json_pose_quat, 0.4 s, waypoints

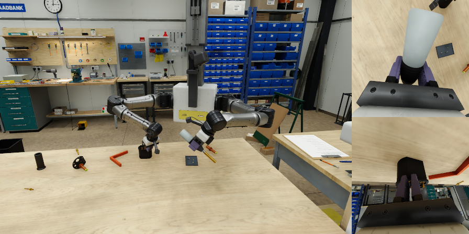R 361 -241 82, -30 -39 -87, 80 -61 -1, 9. L 574 92 243, -10 -57 -82, -98 18 0, 37. Base. Camera 1470 232 689, -92 -24 -32, -25 97 -1
{"right": {"position": [0.361, -0.241, 0.082], "rotation": [0.109, 0.867, 0.430, -0.228], "gripper": 0.009}, "left": {"position": [0.574, 0.092, 0.243], "rotation": [0.230, 0.612, -0.731, 0.194], "gripper": 0.037}, "base": [0.000, 0.000, 0.000]}

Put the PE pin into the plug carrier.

{"right": {"position": [0.366, -0.237, 0.112], "rotation": [0.108, 0.869, 0.426, -0.228]}, "left": {"position": [0.574, 0.093, 0.244], "rotation": [0.231, 0.612, -0.731, 0.195], "gripper": 0.000}}
